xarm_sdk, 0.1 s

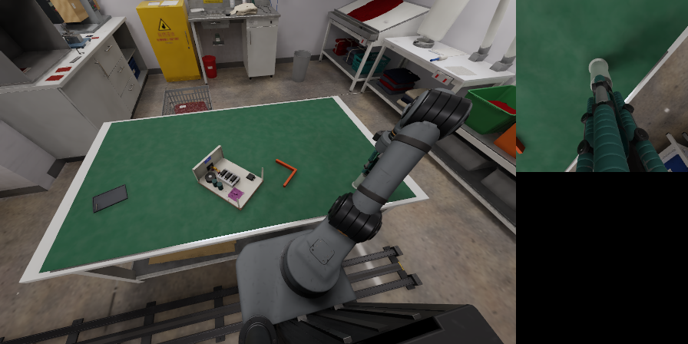R 369 -458 131, 0 0 -100, -28 -96 0, 30. Base. Camera 12 153 766, 58 -13 -80, -22 -98 0
arm.set_servo_cartesian([369.2, -458.1, 131.2, -179.8, 0.1, -16.0])
arm.set_gripper_position(198)
base.move(0.0, 0.0, 0.0)

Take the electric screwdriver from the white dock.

arm.set_servo_cartesian([368.9, -459.4, 131.5, -180.0, 0.0, -16.0])
arm.set_gripper_position(3)
base.move(0.0, -0.1, 0.0)
